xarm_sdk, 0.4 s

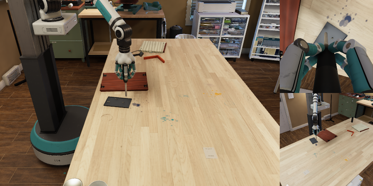R 578 -416 919, 1 -1 -100, -49 -87 1, 26, tips 0 -19 146, 18 -6 145, 12 17 146, -13 19 146, -20 -6 146. Base. Camera 683 -1569 1505, -2 86 -52, 100 2 0
arm.set_servo_cartesian([578.4, -415.7, 918.8, 179.6, -1.0, -29.3])
arm.set_gripper_position(140)
arm.move_thumb(0.0, -19.0, 145.8)
arm.move_index(18.2, -5.8, 145.3)
arm.move_middle(12.4, 17.3, 146.4)
arm.move_ring(-13.3, 18.6, 145.9)
arm.move_little(-20.1, -6.2, 146.0)
base.move(0.0, 0.0, 0.0)

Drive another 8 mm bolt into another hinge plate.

arm.set_servo_cartesian([575.1, -412.0, 927.3, 179.6, -1.0, -29.3])
arm.set_gripper_position(61)
arm.move_thumb(-2.0, 5.0, 130.8)
arm.move_index(-12.8, 5.9, 121.3)
arm.move_middle(-13.7, -13.7, 114.4)
arm.move_ring(11.7, -11.3, 116.9)
arm.move_little(15.5, 5.7, 119.1)
base.move(0.1, -0.1, 0.0)
